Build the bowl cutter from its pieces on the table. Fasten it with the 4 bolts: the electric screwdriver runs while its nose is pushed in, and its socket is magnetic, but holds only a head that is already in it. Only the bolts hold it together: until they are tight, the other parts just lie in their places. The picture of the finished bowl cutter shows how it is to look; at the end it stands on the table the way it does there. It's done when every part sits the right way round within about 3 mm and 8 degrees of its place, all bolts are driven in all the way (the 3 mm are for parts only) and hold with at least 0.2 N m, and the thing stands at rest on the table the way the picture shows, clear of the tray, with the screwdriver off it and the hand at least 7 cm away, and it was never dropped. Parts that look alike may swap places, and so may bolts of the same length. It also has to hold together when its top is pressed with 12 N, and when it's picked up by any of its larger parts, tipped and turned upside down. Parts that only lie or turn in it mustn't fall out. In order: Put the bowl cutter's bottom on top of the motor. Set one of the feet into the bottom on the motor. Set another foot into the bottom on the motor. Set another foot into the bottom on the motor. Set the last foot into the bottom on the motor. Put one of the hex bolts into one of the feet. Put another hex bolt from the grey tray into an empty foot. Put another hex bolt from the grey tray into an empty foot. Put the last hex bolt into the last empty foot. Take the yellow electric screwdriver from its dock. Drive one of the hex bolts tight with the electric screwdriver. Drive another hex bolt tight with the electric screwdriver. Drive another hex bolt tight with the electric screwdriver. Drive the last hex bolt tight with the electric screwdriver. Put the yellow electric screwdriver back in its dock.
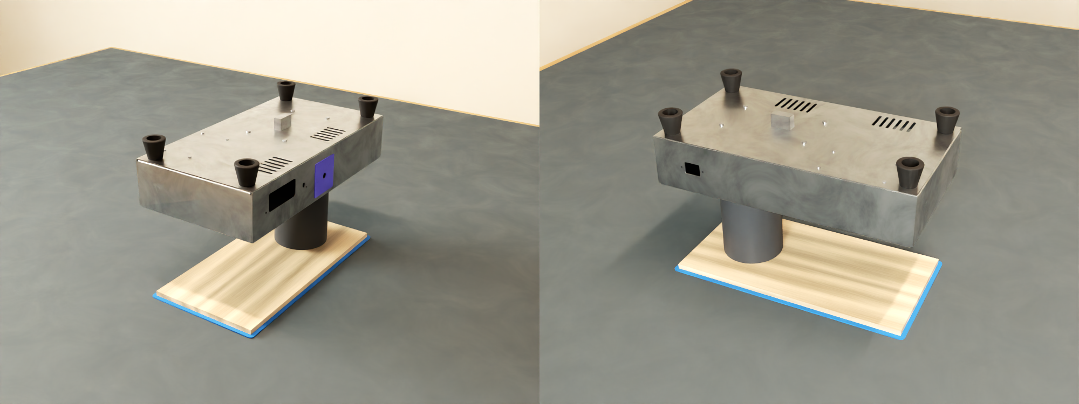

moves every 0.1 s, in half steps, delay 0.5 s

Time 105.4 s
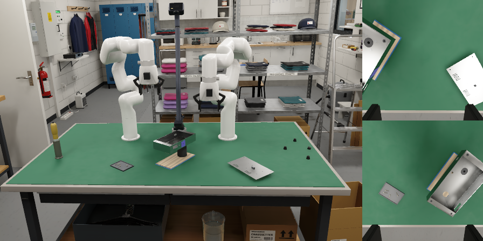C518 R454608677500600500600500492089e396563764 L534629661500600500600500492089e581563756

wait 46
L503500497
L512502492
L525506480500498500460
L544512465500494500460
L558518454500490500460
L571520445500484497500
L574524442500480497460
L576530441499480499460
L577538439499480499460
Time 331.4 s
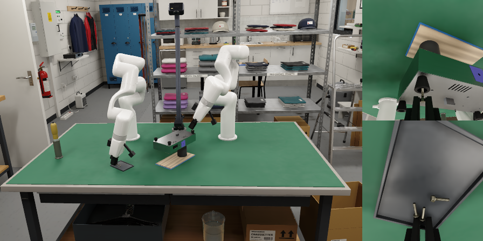C518 R399698655471595509471500404006e426571728 L510657680449585513474499403006e579564763

hold
hold
hold
hold
L500502500
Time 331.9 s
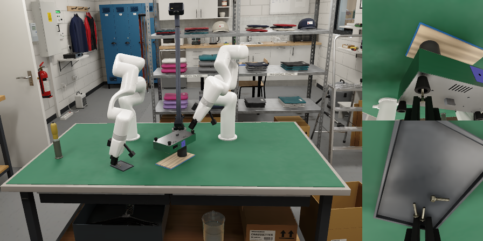C518 R399698655471595509471500404006e426571728 L510657680449585513474499403006e578564763

L501504499
hold
L500502500
hold
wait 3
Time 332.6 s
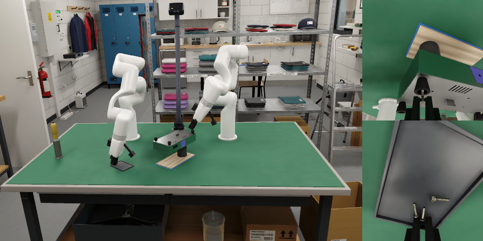C518 R399698655471595509471500404006e426571728 L511658679449585513474499403006e577564763

hold
L500502500
L500504500
hold
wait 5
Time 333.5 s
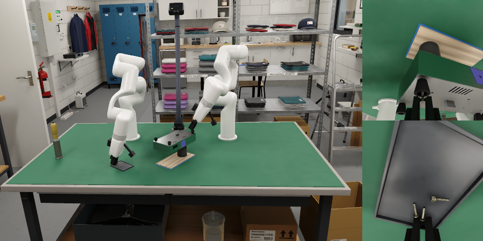C518 R399698655471595509471500404006e426571728 L510658680449585513474499403006e577564763

L500502500
hold
hold
L500502500
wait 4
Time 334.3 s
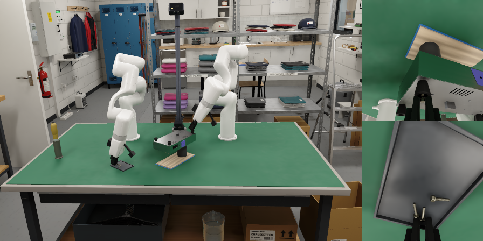C518 R399698655471595509471500404006e426571728 L510659680449585513474499403006e577564762

hold
L500500500
hold
hold
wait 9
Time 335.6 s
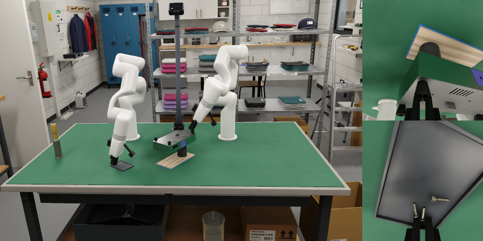C518 R399698655471595509471500404006e426571728 L510659680449585513474499403006e577564762

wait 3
L500500500500500500515
L500500500500500500508
hold
hold
R500498500 L500498500
R500488500 L500488500
R499472499500498500500 L501470499
R501448499500492503500 L513448496499500493500
R507430502503486506500 L527432491498500486500
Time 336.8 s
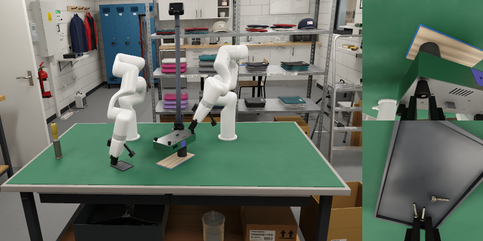C518 R399698655471595509471500404006e426571728 L510659680449585513474499403015e577564762

R513430505505480512500 L549430482495500480500
R512436508505474517500 L573440476494500476500
R517444509505470520500 L590456468493500471500
R517454509505470520500 L598474464494500470500
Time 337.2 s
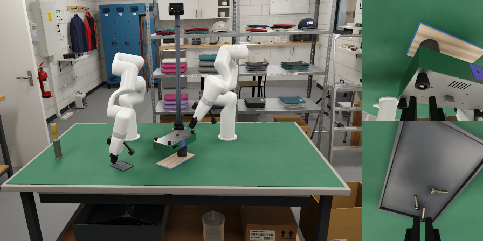C518 R399694655470595509472500404006e424570730 L511655680450585513474499403014e577564764

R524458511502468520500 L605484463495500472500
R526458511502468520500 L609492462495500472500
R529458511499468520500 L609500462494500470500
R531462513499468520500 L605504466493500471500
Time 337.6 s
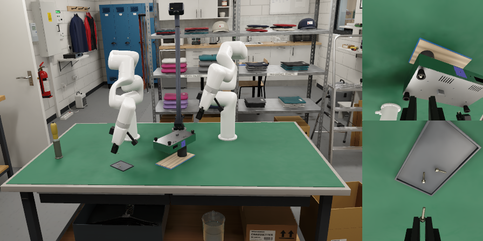C518 R401680656460592505489500401006e416565740 L524640676463593508474498403014e578566771

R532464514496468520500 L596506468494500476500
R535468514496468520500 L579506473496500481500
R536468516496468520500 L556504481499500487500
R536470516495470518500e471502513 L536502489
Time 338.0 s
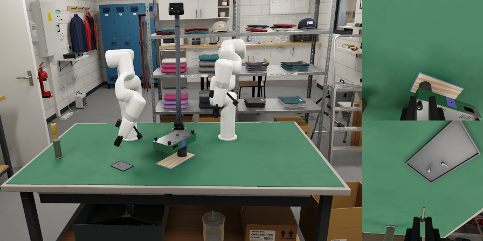C518 R406670659448585495513502401006e409563747 L546638668483598504474499403014e575566770

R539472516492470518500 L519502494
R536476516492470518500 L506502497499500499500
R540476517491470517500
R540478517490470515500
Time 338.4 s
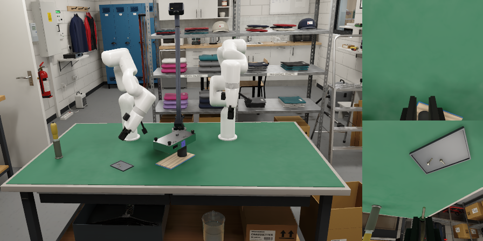C518 R412664661441578481534502406007e401562753 L563638662497600501474500403014e573565768

R542480519490468515500
R539480518490468515500
R542480519488470514500
R543484517487470512500
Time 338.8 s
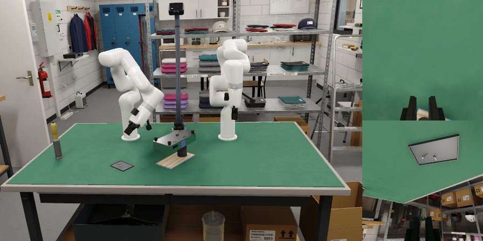C518 R422657665438567460557504418006e395563756 L568639661500600500475500403014e573565767

R545484519487470512500
R546486520484468512500e482504501
R546486520483468511500
R545488519484468509500
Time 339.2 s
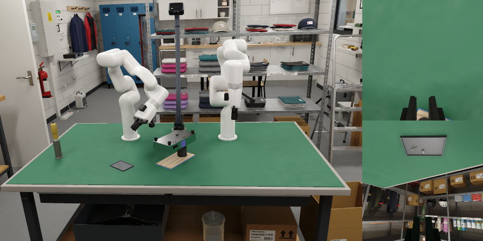C518 R431652670443556440575505434006e390564759 L568639661500600500475500403014e573565767

R547486519484468509500
R546490520484468509500
R546490520483470505500
R546490520483468505500
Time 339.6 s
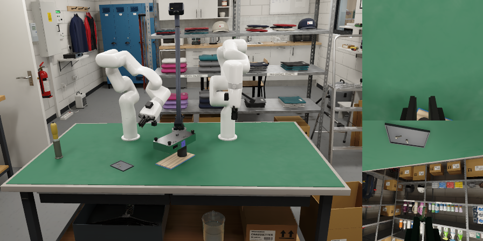C518 R440649674455544422588505452006e387565760 L568639661500600500475500403014e573565767

R546492520483468505500
R546492520481468504500
R547492522480468502500
R547494522482468501500e505498493
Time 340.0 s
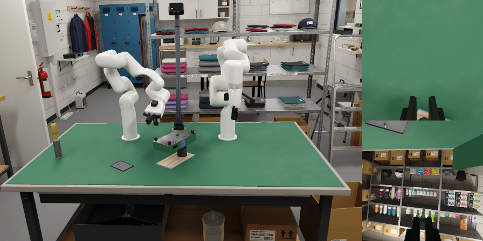C518 R449646678470533410595507471006e384565761 L568639661500600500475500403014e573565767

R547498522482468501500
R549500523482468501500
R547500522482468498500
R546500523483468497500
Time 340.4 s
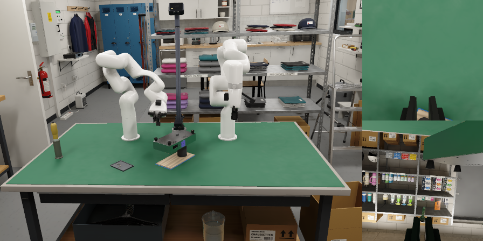C518 R461644683495517402600508496006e383566761 L568639661500600500475500403014e573565767

R546504523483468497500
R547506524482468495500
R550512525480468494500
R553520525483470494500
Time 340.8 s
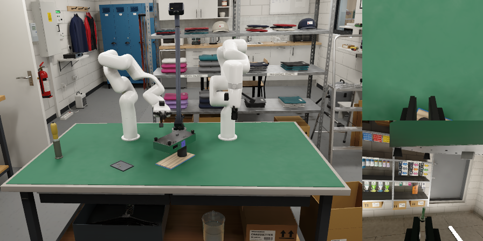C518 R471643688519503402598509519006e386565760 L568639661500600500475500403014e573565767

R544528522487476495500
R535536517492484497500
R518536511494492497500
R508528506
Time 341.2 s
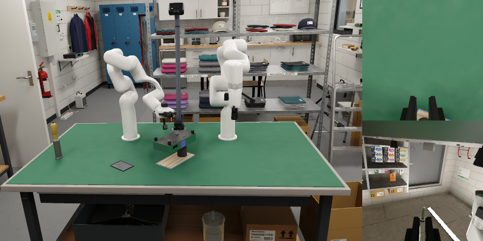C518 R482644693541490410591509541006e395563760 L568639661500600500475500403014e573565767

R501520501
R500512500
hold
hold
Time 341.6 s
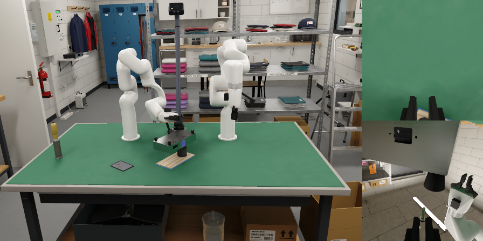C518 R491651697554481418584510554006e417563757 L568639661500600500475500403014e573565767

hold
hold
hold
hold
